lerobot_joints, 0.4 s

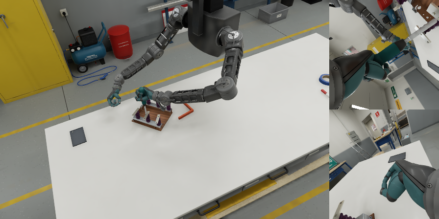R joints 33 16 -15 47 90 -41 -8, 700 -182 107, 11 87 -48, 99 -15 -4, 0, tips 18 39 106, 19 51 108, 7 43 70, -10 41 62. L joints 71 41 -97 93 59 16 -77, 642 18 304, 93 -37 -4, 38 93 3, 0, tips 36 -63 103, 20 -36 69, 5 -35 69, -9 -33 62. Torso joints 429. Base. Camera 1077 1098 1340, -36 -60 -71, -81 58 -8
{"right_j1.pos": 33.0, "right_j2.pos": 15.8, "right_j3.pos": -14.9, "right_j4.pos": 46.7, "right_j5.pos": 89.5, "right_j6.pos": -41.3, "right_j7.pos": -7.8, "right_grip.pos": 0, "right_thumb_x.pos": 17.8, "right_thumb_y.pos": 39.3, "right_thumb_z.pos": 105.8, "right_index_x.pos": 19.2, "right_index_y.pos": 50.6, "right_index_z.pos": 107.8, "right_middle_x.pos": 6.8, "right_middle_y.pos": 43.1, "right_middle_z.pos": 69.8, "right_ring_x.pos": -9.8, "right_ring_y.pos": 40.6, "right_ring_z.pos": 61.9, "left_j1.pos": 70.7, "left_j2.pos": 41.5, "left_j3.pos": -97.0, "left_j4.pos": 92.8, "left_j5.pos": 59.4, "left_j6.pos": 16.2, "left_j7.pos": -76.5, "left_grip.pos": 0, "left_thumb_x.pos": 35.7, "left_thumb_y.pos": -63.3, "left_thumb_z.pos": 103.0, "left_index_x.pos": 19.8, "left_index_y.pos": -36.2, "left_index_z.pos": 69.2, "left_middle_x.pos": 5.5, "left_middle_y.pos": -35.1, "left_middle_z.pos": 68.6, "left_ring_x.pos": -9.3, "left_ring_y.pos": -32.6, "left_ring_z.pos": 62.4, "t1.pos": 429.3, "forward.pos": 0.0, "left.pos": 0.0, "turn_left.pos": 0.0}

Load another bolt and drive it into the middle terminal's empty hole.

{"right_j1.pos": 33.1, "right_j2.pos": 15.8, "right_j3.pos": -14.8, "right_j4.pos": 46.6, "right_j5.pos": 89.6, "right_j6.pos": -41.3, "right_j7.pos": -7.9, "right_grip.pos": 0, "right_thumb_x.pos": 17.7, "right_thumb_y.pos": 40.2, "right_thumb_z.pos": 105.5, "right_index_x.pos": 20.1, "right_index_y.pos": 48.5, "right_index_z.pos": 106.7, "right_middle_x.pos": 6.7, "right_middle_y.pos": 43.4, "right_middle_z.pos": 69.2, "right_ring_x.pos": -9.8, "right_ring_y.pos": 40.5, "right_ring_z.pos": 62.0, "left_j1.pos": 71.1, "left_j2.pos": 41.7, "left_j3.pos": -97.3, "left_j4.pos": 93.0, "left_j5.pos": 59.4, "left_j6.pos": 16.1, "left_j7.pos": -75.9, "left_grip.pos": 0, "left_thumb_x.pos": 34.6, "left_thumb_y.pos": -65.4, "left_thumb_z.pos": 102.0, "left_index_x.pos": 21.5, "left_index_y.pos": -44.2, "left_index_z.pos": 57.2, "left_middle_x.pos": 5.3, "left_middle_y.pos": -47.1, "left_middle_z.pos": 59.5, "left_ring_x.pos": -10.2, "left_ring_y.pos": -40.6, "left_ring_z.pos": 53.4, "t1.pos": 429.4, "forward.pos": 0.0, "left.pos": 0.0, "turn_left.pos": 0.0}
